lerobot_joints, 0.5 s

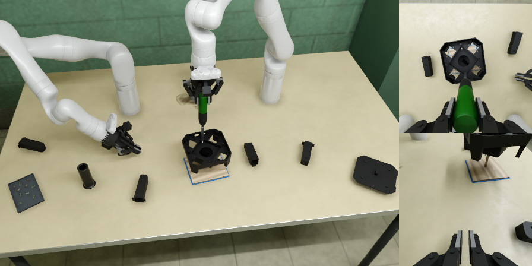R joints -70 64 -59 125 19 34 95, 358 -297 60, 1 70 -72, 100 0 0, 10. L joints 69 27 37 73 -16 86 -34, 390 -31 323, -1 0 -100, 0 -100 0, 31. Camera 1292 -143 1121, -68 7 -73, 12 99 -1
{"right_j1.pos": -70.2, "right_j2.pos": 64.1, "right_j3.pos": -58.9, "right_j4.pos": 124.5, "right_j5.pos": 19.4, "right_j6.pos": 33.6, "right_j7.pos": 95.2, "right_grip.pos": 12, "left_j1.pos": 69.1, "left_j2.pos": 27.1, "left_j3.pos": 37.1, "left_j4.pos": 72.6, "left_j5.pos": -16.4, "left_j6.pos": 85.8, "left_j7.pos": -33.8, "left_grip.pos": 36}

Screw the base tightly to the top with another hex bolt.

{"right_j1.pos": -70.2, "right_j2.pos": 64.1, "right_j3.pos": -58.9, "right_j4.pos": 124.5, "right_j5.pos": 19.4, "right_j6.pos": 33.6, "right_j7.pos": 95.2, "right_grip.pos": 12, "left_j1.pos": 69.1, "left_j2.pos": 27.2, "left_j3.pos": 37.1, "left_j4.pos": 73.0, "left_j5.pos": -16.4, "left_j6.pos": 85.4, "left_j7.pos": -33.8, "left_grip.pos": 0}
